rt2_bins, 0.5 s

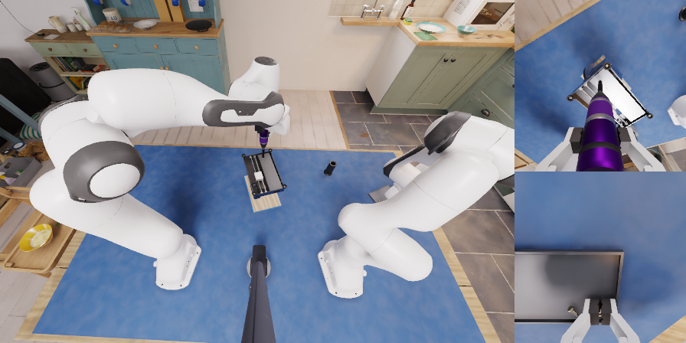R 382 -727 16, 0 0 -100, 42 -91 0, 2. L 470 -4 357, 0 -1 -100, -42 -91 1, 37. Camera -89 3 901, 55 2 -83, 4 -100 0

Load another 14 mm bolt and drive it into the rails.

0 128 128 128 128 128 128 237 128 128 126 128 128 128 255
